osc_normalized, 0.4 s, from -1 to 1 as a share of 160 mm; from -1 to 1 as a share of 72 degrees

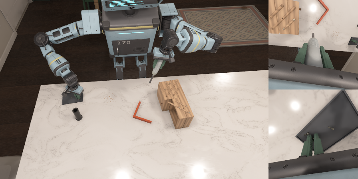R 337 -416 16, 1 -1 -100, -43 -91 0, 6. L 386 138 341, 0 -24 -97, 1 -97 24, 32. Base. Camera 1159 -60 1166, -60 4 -80, 8 100 -1

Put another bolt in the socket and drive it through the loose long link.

[-0.003, 0.004, -0.005, 0.000, 0.000, 0.000, 0.77, 0.033, -0.542, -0.077, -0.155, -0.002, 0.000, 0.98, 0.000, 0.000, 0.000]
